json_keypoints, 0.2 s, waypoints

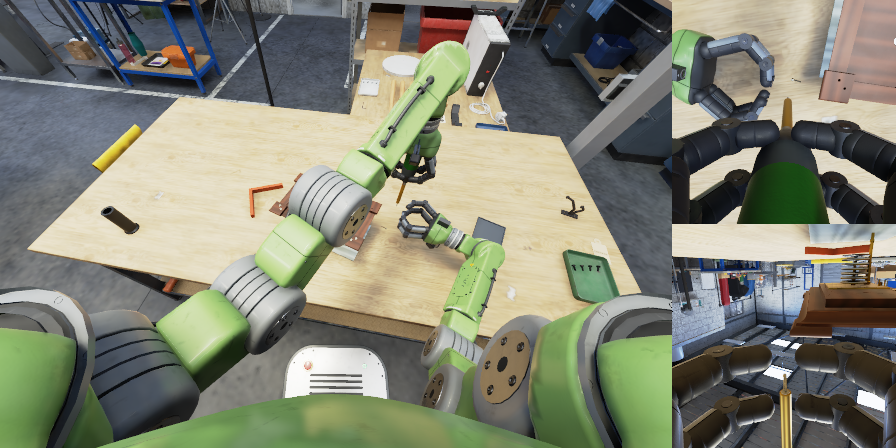R 536 -203 127, 57 82 -1, -82 57 0, 13, tips 18 -14 130, 18 15 131, -18 15 130, -18 -14 130. L 548 -186 270, -1 -3 -100, 34 94 -3, 6, tips 19 12 129, 18 -11 130, -18 -7 129, -18 10 129. Base. Camera 104 -2 721, 54 1 -84, 1 -100 0
{"right": {"points": [466.8, -301.4, 127.8, 549.1, -212.5, 126.8, 522.0, -193.6, 126.8], "thumb": [18.4, -14.3, 130.5], "index": [18.4, 14.8, 130.5], "middle": [-18.4, 14.5, 130.4], "ring": [-18.4, -14.5, 130.4]}, "left": {"points": [548.3, -182.1, 389.9, 552.1, -173.1, 269.6, 543.1, -197.9, 270.4], "thumb": [18.9, 11.5, 129.2], "index": [18.4, -10.8, 130.1], "middle": [-18.4, -7.1, 129.1], "ring": [-18.4, 10.3, 129.2]}, "base": [0.0, 0.0, 0.000]}

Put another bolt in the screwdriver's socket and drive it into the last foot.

{"right": {"points": [452.1, -322.8, 132.7, 534.1, -233.7, 131.9, 507.1, -214.9, 131.8], "thumb": [18.4, -14.1, 130.5], "index": [18.4, 14.9, 130.4], "middle": [-18.4, 14.6, 130.1], "ring": [-18.4, -14.8, 130.1]}, "left": {"points": [549.6, -160.8, 400.1, 552.2, -154.6, 279.8, 545.4, -173.5, 280.4], "thumb": [18.3, 0.3, 121.0], "index": [18.4, 13.1, 106.2], "middle": [-18.4, 10.0, 117.1], "ring": [-18.4, -12.7, 110.2]}, "base": [0.0, -0.2, 0.000]}
